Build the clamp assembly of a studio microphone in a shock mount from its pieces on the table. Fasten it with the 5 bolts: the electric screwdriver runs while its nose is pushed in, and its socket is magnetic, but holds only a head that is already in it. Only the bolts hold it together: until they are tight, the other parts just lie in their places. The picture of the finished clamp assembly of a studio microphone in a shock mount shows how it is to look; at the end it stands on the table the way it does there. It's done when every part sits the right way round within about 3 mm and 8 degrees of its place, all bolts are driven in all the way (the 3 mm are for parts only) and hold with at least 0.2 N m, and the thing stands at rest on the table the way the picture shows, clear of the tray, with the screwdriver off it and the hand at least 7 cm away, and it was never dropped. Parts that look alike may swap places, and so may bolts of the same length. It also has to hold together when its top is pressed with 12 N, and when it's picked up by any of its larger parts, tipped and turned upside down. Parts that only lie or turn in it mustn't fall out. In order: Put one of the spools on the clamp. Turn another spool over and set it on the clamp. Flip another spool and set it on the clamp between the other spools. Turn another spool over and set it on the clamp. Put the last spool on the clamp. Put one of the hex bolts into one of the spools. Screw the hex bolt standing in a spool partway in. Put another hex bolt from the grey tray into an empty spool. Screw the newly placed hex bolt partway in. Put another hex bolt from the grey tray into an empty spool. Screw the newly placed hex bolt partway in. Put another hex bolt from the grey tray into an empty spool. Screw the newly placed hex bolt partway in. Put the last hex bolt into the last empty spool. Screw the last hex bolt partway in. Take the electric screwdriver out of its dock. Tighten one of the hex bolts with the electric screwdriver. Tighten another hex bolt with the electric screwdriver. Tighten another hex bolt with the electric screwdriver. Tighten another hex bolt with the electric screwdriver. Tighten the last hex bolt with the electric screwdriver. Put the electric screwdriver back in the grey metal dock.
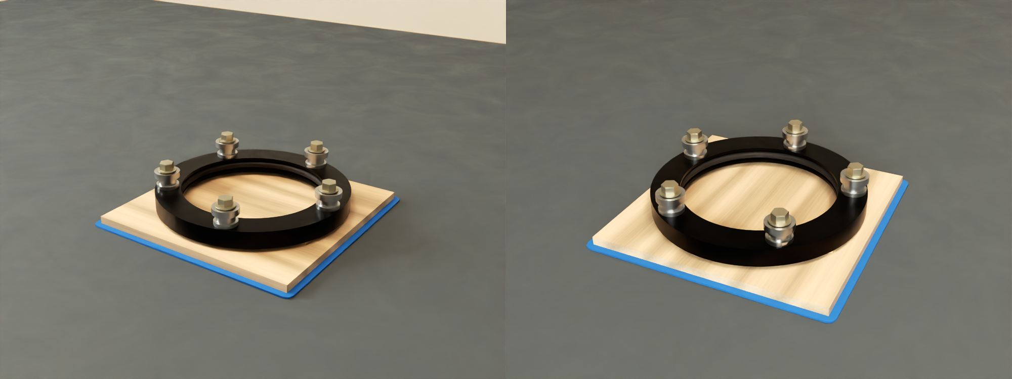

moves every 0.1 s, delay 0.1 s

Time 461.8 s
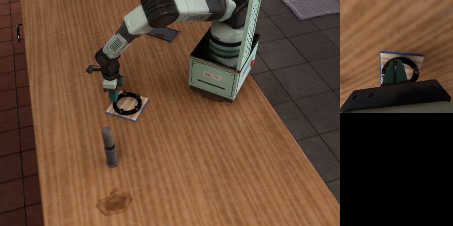C549 R441786517500600498509502600007e491665500

hold
hold
hold
hold
hold
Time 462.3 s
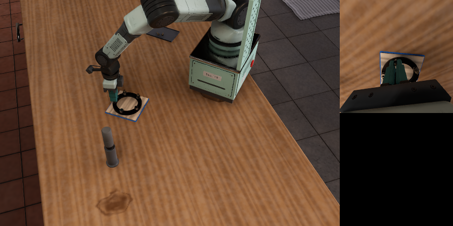C549 R441786517500600498509502600007e491665500

hold
hold
hold
hold
hold
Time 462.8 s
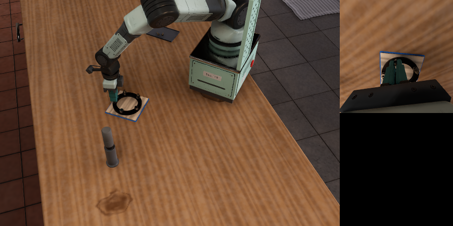C549 R441786517500600498509502600007e491665500

hold
hold
hold
hold
hold
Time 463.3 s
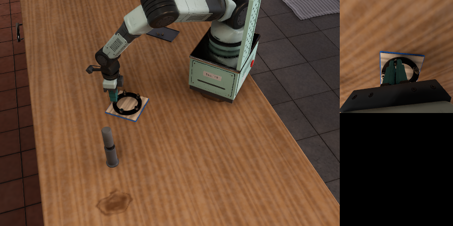C549 R441786517500600498509502600007e491665500

hold
hold
hold
hold
hold
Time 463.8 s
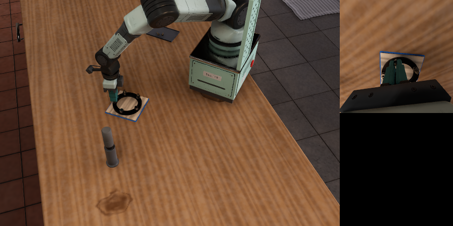C549 R441786517500600498509502600007e491665500

hold
hold
hold
hold
hold
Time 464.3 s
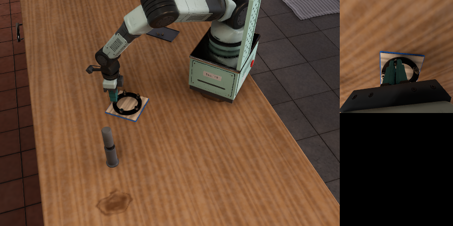C549 R441786517500600498509502600007e491665500

hold
hold
hold
hold
hold
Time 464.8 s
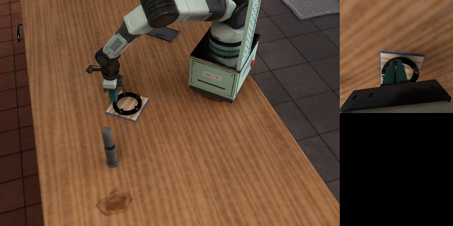C549 R441786517500600498509502600007e491665500

hold
hold
hold
hold
hold
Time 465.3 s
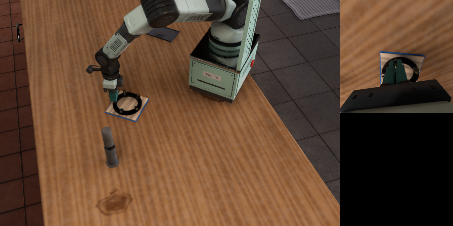C549 R441786517500600498509502600007e491665500

hold
hold
hold
hold
hold
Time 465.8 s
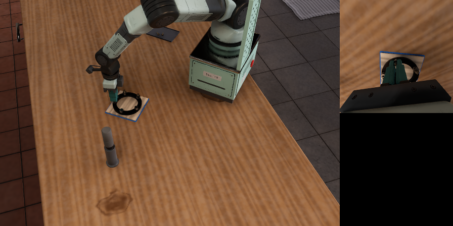C549 R441786517500600498509502600007e491665500

hold
hold
hold
hold
hold
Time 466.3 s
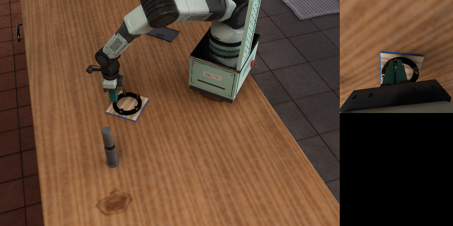C549 R441786517500600498509502600007e491665500

hold
hold
hold
hold
hold
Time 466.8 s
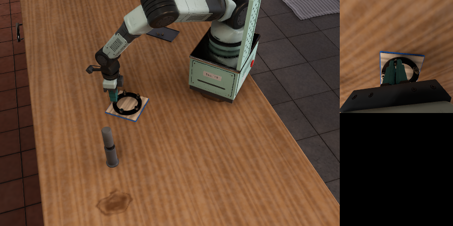C549 R441786517500600498509502600007e491665500

hold
hold
hold
hold
hold
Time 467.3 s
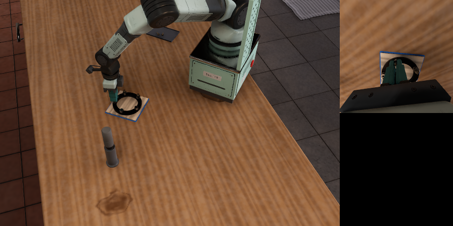C549 R441786517500600498509502600007e491665500

hold
hold
hold
hold
hold
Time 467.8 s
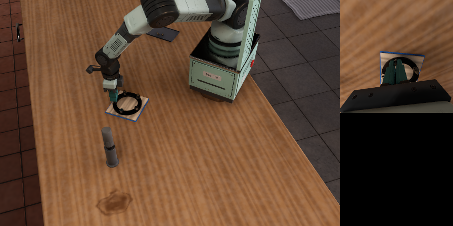C549 R441786517500600498509502600007e491665500

hold
hold
hold
hold
hold
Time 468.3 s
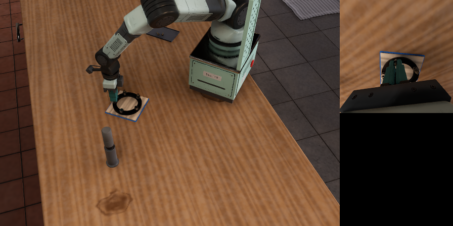C549 R441786517500600498509502600007e491665500

hold
hold
hold
hold
hold
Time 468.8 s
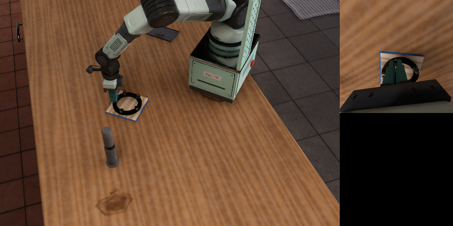C549 R441786517500600498509502600007e491665500

hold
R499499500500500500510
hold
hold
hold
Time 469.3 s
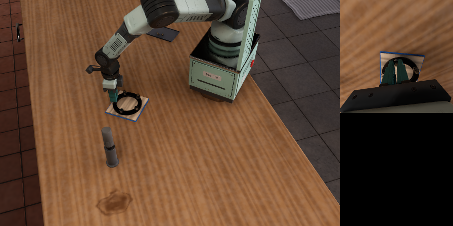C549 R441786517500600498509502600017e491665500

R501497500
R501491500
R501487503500498500511
R502487507499496499500
R506490514499492497500
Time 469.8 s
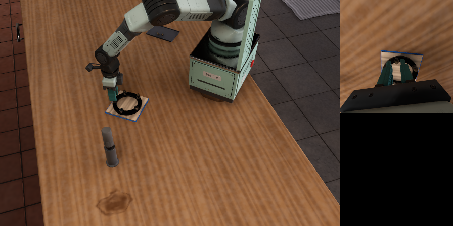C549 R441782518500600498507502600028e492662502

R510494524499488496500
R514498534500484495500
R517499544500480495500
R519499550500478494500
R519499552500477493500
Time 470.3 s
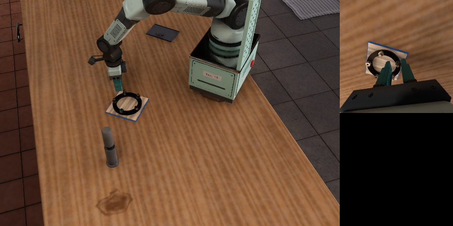C549 R448780534508600498480503598028e487657514

R518500552501476492500
R518500552502476493500
R517500552503476493500
R517500550503476494500
R517500552504476494500
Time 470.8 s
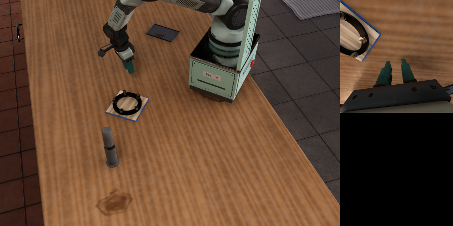C549 R457780561519598507442506581028e482656527

R518499553504476494500
R517499552505476494500
R517499553505476495500
R516500552506476495500
R516499551506476496500
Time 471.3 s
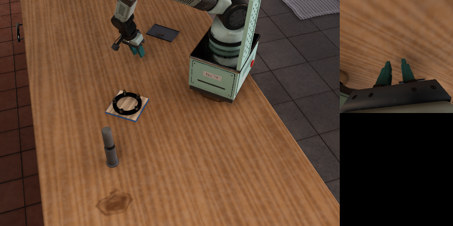C549 R466780588522595523414508550028e479657538

R517499552506475496500
R517499550506476497500
R518499550507476498500
R518499551507476498500
R517499549507477499500
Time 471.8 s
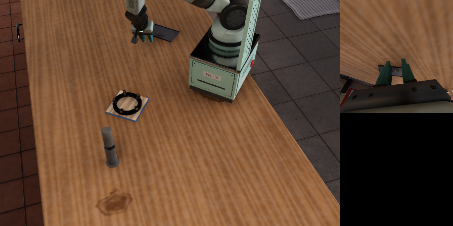C549 R475779615513590542401510508028e477657551

R517500547507477500500
R515503542507479500500
R512508537506481500500
R509513530505484501500
R506517521504487501500
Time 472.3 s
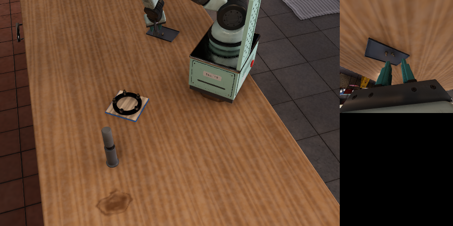C549 R482781638495585553405512472028e476661569

R504518512503490501500
R501514504502494500500
R500509500501497500500
hold
R500501500
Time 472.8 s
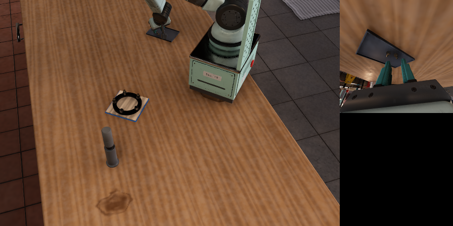C549 R484788642488582555409513460028e474669573

hold
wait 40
R500501500500500500489
R500505500499500500500
R500509500498499500500
R500509500
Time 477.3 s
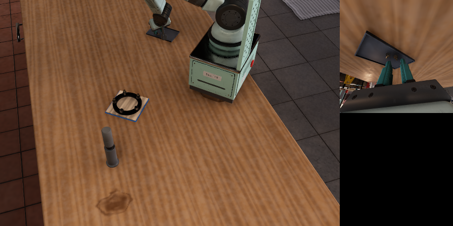C549 R484790642487583554409512460017e474670574

R500506500
R500504500
R500502500500500500483
hold
hold
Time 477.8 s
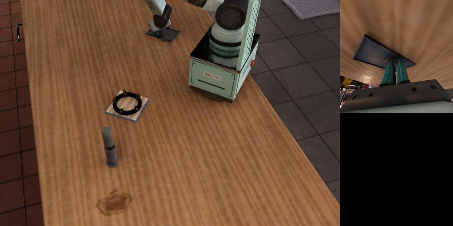C549 R484792642487583554409512459011e473672575

hold
hold
hold
hold
hold
hold
Re506493513
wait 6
